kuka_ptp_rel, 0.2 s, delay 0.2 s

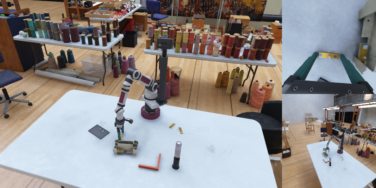R joints -22 42 112 -8 30 55, 344 138 13, 0 -1 -100, 63 77 -1, 80. Camera 774 1251 1174, -40 -73 -55, -88 48 0

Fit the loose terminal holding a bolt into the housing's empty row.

GRIP(59.8)
